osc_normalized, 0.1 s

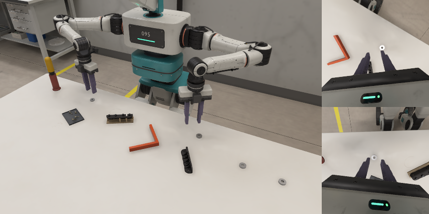R 341 -248 73, 0 0 -100, 17 98 0, 42. L 370 357 101, 0 -1 -100, -57 82 0, 42. Base. Camera 1188 650 799, -71 -39 -59, -47 88 -2

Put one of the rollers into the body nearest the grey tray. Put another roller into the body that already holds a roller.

[-0.001, -0.007, -0.069, 0.000, 0.000, 0.000, 0.35, -0.033, 0.044, -0.079, -0.003, -0.001, 0.035, 0.34, 0.000, 0.000, 0.000]
